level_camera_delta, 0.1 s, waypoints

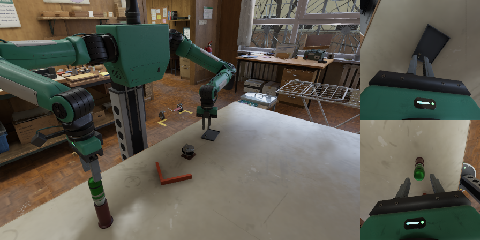R -262 385 448, 0 100 -1, -73 0 69, 54. L 137 541 985, -1 100 0, 98 1 -20, 17. Base. Camera 602, -1 45 89, 100 2 0

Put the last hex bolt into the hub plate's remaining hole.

R500500501 L500503500499500499500 B500500500
